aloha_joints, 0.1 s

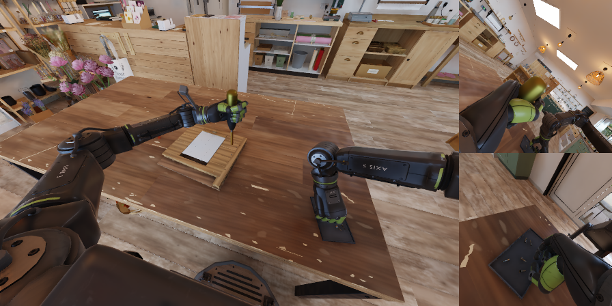R joints 96 32 -118 99 -76 95 40, 396 -222 25, 17 -11 -98, -89 -45 -10, 0, tips 18 37 107, 19 57 108, 6 43 74, -10 40 66, -21 39 60. L joints 69 48 -78 80 5 51 158, 520 95 269, -44 -89 8, -89 42 -18, 0, tips 36 -65 102, 20 -35 72, 6 -33 72, -9 -29 69, -20 -28 67. Torso joints 332. Base. Head 17 47. Camera 100 24 540, 65 20 -73, 29 -96 0
[1.209, 0.844, -1.354, 1.400, 0.085, 0.885, 2.763, 0.00, 0.036, -0.065, 0.102, 0.020, -0.035, 0.072, 0.006, -0.033, 0.072, -0.009, -0.029, 0.069, -0.020, -0.028, 0.067, 1.675, 0.563, -2.057, 1.729, -1.333, 1.656, 0.693, 0.00, 0.018, 0.037, 0.107, 0.019, 0.057, 0.108, 0.006, 0.043, 0.074, -0.010, 0.040, 0.066, -0.021, 0.039, 0.060, 0.332, 0.000, 0.000, 0.000, 0.294, 0.816]

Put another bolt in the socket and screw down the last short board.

[1.215, 0.846, -1.357, 1.402, 0.080, 0.883, 2.765, 0.00, 0.034, -0.073, 0.097, 0.021, -0.043, 0.053, 0.005, -0.044, 0.054, -0.010, -0.042, 0.049, -0.022, -0.040, 0.048, 1.665, 0.571, -2.066, 1.717, -1.351, 1.651, 0.668, 0.00, 0.018, 0.037, 0.107, 0.019, 0.057, 0.108, 0.006, 0.044, 0.074, -0.009, 0.040, 0.066, -0.021, 0.039, 0.060, 0.332, 0.000, 0.000, 0.000, 0.292, 0.816]
